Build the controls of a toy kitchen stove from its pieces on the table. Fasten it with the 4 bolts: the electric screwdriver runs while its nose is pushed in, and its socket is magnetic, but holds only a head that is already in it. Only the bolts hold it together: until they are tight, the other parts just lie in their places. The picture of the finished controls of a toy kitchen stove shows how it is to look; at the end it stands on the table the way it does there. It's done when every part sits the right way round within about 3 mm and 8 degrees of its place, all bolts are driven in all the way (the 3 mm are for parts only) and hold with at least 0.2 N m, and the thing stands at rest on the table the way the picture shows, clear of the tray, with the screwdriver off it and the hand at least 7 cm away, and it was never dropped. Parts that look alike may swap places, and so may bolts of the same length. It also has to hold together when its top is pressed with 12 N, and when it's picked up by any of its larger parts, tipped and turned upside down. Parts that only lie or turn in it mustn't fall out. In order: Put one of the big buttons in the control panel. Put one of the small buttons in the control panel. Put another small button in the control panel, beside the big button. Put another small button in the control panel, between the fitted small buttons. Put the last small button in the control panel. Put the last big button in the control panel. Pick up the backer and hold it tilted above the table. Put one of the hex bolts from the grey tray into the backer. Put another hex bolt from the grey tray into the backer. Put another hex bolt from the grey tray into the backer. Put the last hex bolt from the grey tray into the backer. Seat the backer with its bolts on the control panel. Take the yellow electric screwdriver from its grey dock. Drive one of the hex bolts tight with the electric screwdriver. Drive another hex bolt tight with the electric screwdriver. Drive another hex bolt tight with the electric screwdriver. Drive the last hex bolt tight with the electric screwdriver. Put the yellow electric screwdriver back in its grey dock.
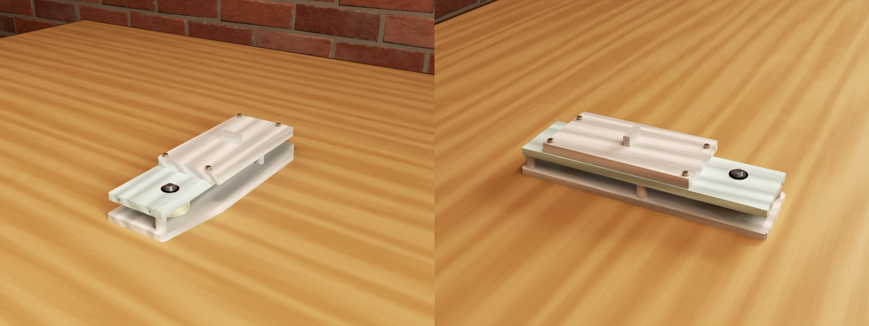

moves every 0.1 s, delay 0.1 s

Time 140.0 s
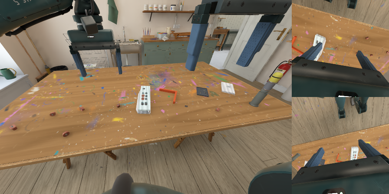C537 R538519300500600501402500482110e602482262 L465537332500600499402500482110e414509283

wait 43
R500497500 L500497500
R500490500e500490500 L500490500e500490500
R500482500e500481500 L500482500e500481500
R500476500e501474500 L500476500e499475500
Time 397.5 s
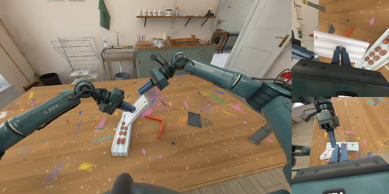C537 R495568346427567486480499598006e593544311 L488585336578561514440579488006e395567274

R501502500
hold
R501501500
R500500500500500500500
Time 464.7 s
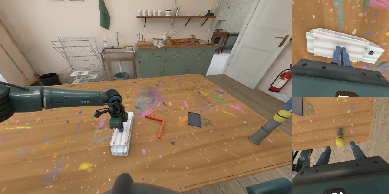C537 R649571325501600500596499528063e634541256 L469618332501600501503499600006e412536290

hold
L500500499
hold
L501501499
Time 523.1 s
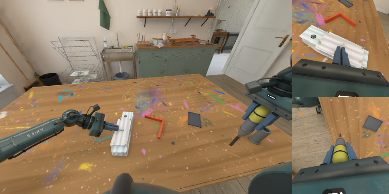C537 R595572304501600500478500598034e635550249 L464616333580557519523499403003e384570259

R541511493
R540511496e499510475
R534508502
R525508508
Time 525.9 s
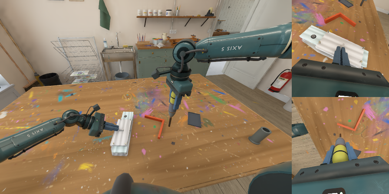C537 R529572330501600500478500598034e596505299 L464616333580557519523499403003e384570259

R481493494
R487495496
R492497498
hold
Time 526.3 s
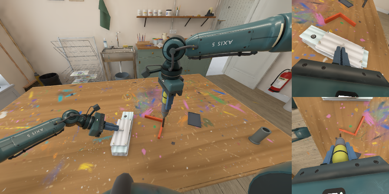C537 R523571328501600500478500598034e591503300 L464616333580557519523499403003e384570259

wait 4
R500499499
hold
hold
hold
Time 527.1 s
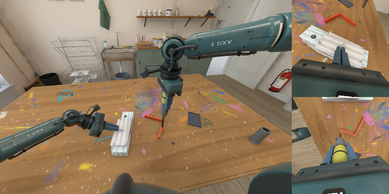C537 R522571328501600500478500598034e591503300 L464615333580557519523499403003e384570259

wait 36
R500497500 L500498500
R500492500 L500492500e500492500
R500484500e501487501 L500484500e500484500
R500477500e501479501 L500478500e500477500
R500472500e500473501 L500474500e500473500
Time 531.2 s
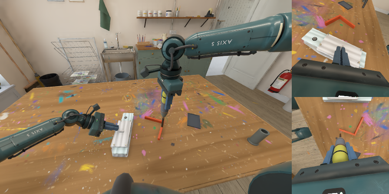C537 R522570328501600500478500598034e591503300 L464615333580557519523499403003e384570259

R500467500e500467500 L500469500e500468500
R500465499e500465501 L500466500e501466499
R500466500e501464503 L500466500e502465499
R500467500e501465505 L499468500e503467498
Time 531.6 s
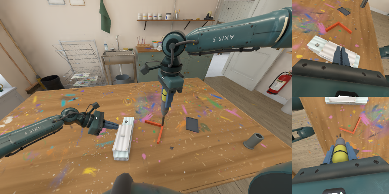C537 R522567328501600500478500598034e591501299 L464611333580557519523499403003e383566260

R500471500e502467506 L499472500e504470497
R500476500e503471507 L500478499e505475497
R500482500e503478508 L500483500e506481497
R500490500e503486508 L500491500e505490497
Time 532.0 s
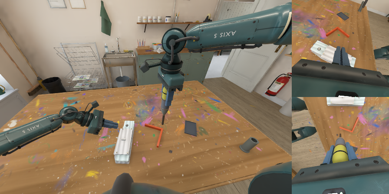C537 R522567328501600500478500598034e591501299 L464611333580557519523499403003e383566260

hold
hold
hold
hold
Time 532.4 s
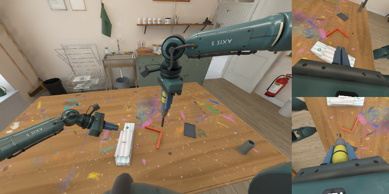C537 R522570328501600500478500598034e591503300 L464615333580557518523499403003e384569259

hold
hold
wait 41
R504501499
R511504498
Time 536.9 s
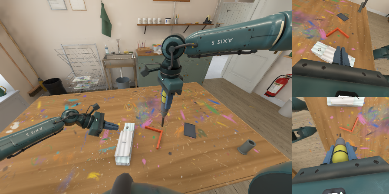C537 R523570328501600500478500598034e591503300 L464614333580557519523499403003e384569259

R520509496
R528512494
R535515494
R541518494
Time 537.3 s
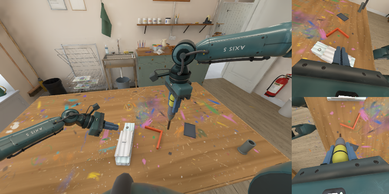C537 R532574326500600500478500598034e598505297 L464614333580557519523499403003e384569259

R543521494e537523480
R542522492
R542523492
R544522493
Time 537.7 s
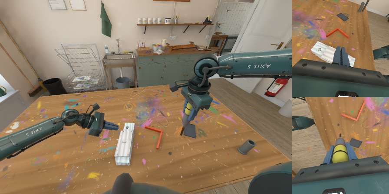C537 R552584323500600500478500598034e616516286 L464614333580557519523499403003e383569259

R545521492
R545520492
R545520492
R545521492
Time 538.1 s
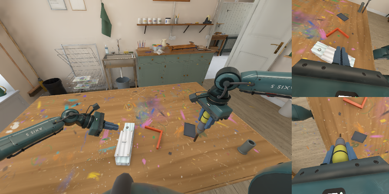C537 R571594320500600500478500598034e628529272 L464614333580557519523499403003e383569259

R544521493
R543520494
R539519495
R534517497e504526473
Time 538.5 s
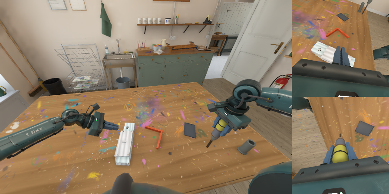C537 R588603318500600500478500598034e633546258 L464614333580557519523499403003e383569259

R528514498e502517480 Le500500500
R523511499501500500500
R517509497
R511502500
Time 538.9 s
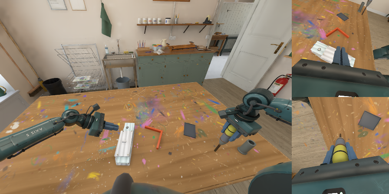C537 R598608317500600501478499598034e634552250 L464614333580557519523499403003e383569259

R506501499
hold
R500499500
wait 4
Re499506500
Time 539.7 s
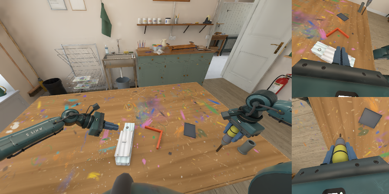C537 R600609317501600501478499598034e634553249 L464614333580557519523499403003e383569259

Re498514499
R500499500e496520499
Re495524499
Re493527500
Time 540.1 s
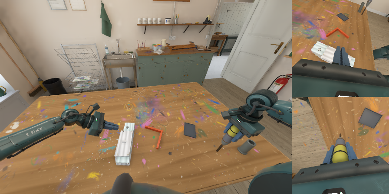C537 R600609317501600501478499598034e633561249 L464614333580557519523499403003e383569259

Re491530500
Re488532501
Re485534503
Re483535504
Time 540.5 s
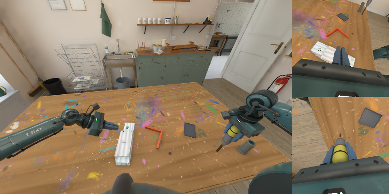C537 R600609317501600501478499598034e628574250 L464614333580557519523499403003e383569259

Re482533505
Re485525505
hold
hold
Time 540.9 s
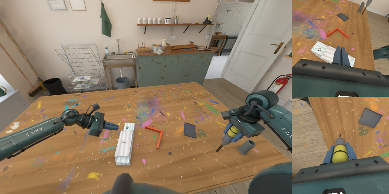C537 R600609317500600501478499598034e622584251 L464614333580557519523499403003e383569259

hold
hold
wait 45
R497498500 L500503500
R490497499e505492502 L501509500
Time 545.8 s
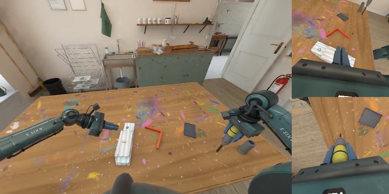C537 R600609317501600501479500598034e622584251 L464615333580557519523499403003e383569259

R479495498e509484505 L501517500
R468493498e512475511 L499526500
R459491499e513468519 L498532500501500500500
R453490498e511464527 L499532499
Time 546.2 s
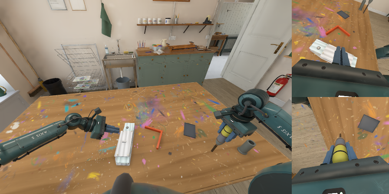C537 R588607316501600501478500598034e627575256 L464625333580557519523500403003e386574259

R451491497 L500529499
R449491498e487502537 L499526499
R447490500e479511543 L500524499
R447488501e475508546 L499522499
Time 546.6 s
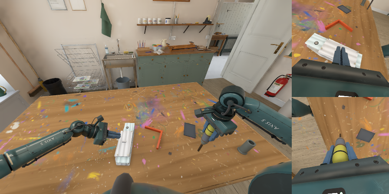C537 R567604315501600501479499598034e623572271 L464636333580557519523500403003e389580259

R446488500e471505547 L500521499
R445488499e467501547 L500517500500500501500
R445489500e464496546 L500514500
R446489501e462490545 L499509501
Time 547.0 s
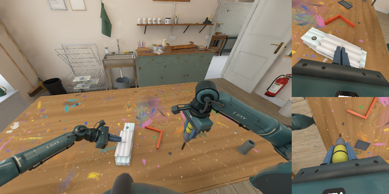C537 R544599315501600501479499598034e609573291 L464643332580557519523500403003e392583259

R446489501e461484542 L499505501
R446488500e460479539 L499502501
R445488499e458473536
R445490498e457470532
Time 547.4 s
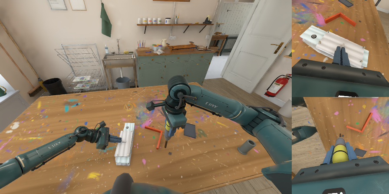C537 R522595315501600501479499598034e592565307 L464645333580558519523500403003e393584259

R444491498e455467528
R445491497e454465523
R446491497e453463518
R446492498e451470512
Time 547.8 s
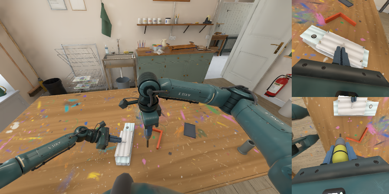C537 R499592314501600501479499598034e572550317 L464644333580558519523500403003e393584259

R446493500 L500500500
R448497499
R451501498
R455502498
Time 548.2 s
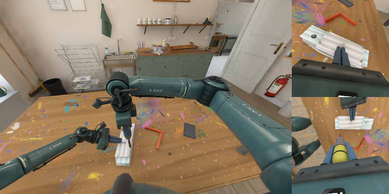C537 R478593313501600501479499598034e552547319 L464646333580558519523500403003e393585259

R459504499
R466508500
R474512500
R485518501
